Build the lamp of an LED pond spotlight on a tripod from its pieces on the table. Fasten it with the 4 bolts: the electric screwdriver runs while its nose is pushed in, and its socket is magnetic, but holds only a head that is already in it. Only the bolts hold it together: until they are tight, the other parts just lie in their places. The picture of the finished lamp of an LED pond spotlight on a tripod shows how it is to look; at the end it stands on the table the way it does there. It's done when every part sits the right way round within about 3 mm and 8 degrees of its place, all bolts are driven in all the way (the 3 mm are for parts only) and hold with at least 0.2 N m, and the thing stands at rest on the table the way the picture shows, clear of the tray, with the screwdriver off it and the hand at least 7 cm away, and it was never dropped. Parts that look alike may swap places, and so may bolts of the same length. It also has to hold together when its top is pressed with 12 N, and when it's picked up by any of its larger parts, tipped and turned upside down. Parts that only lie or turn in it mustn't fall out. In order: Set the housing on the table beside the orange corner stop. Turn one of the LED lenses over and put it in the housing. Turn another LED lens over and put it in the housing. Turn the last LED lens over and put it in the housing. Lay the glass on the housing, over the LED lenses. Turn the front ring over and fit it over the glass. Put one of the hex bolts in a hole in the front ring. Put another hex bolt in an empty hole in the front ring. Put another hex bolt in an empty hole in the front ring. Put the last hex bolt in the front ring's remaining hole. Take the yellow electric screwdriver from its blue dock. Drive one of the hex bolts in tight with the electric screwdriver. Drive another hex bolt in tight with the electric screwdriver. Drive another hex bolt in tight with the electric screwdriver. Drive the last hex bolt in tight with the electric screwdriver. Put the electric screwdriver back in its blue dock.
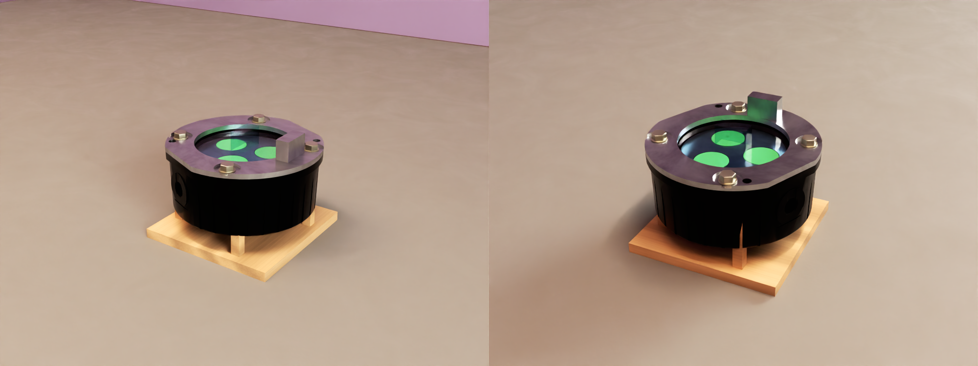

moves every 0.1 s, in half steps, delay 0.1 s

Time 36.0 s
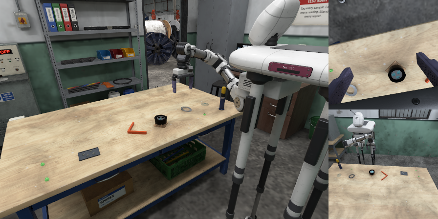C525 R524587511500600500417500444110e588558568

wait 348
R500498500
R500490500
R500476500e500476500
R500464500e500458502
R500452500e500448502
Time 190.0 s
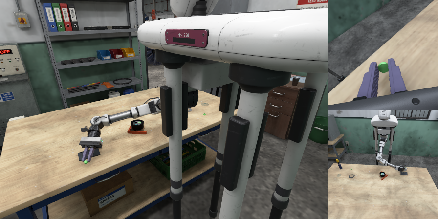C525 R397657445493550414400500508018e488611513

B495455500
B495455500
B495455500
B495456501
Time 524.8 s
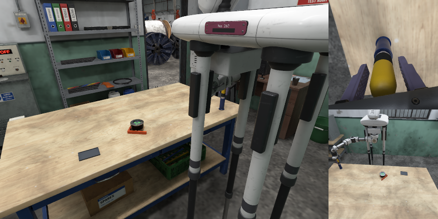C525 R617628613499600500435500576052e615562523

R500424500500500500507
R500426500
R500440500
R502458500
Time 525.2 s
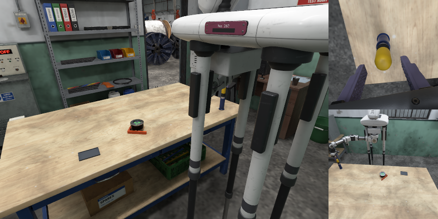C525 R617614613499600500435500576060e615556522

R502478500
R500492500
hold
hold
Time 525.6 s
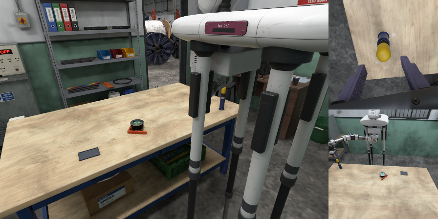C525 R617608613499600500435500576060e615553522

hold
hold
hold
hold
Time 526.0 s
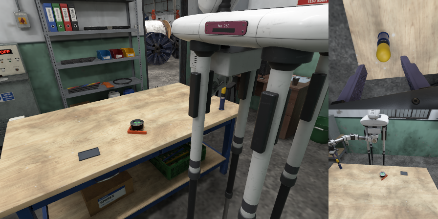C525 R617608613499600500435500576060e615553522

hold
hold
hold
hold
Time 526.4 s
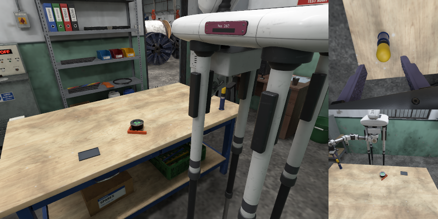C525 R617608613499600500435500576060e615553522

done
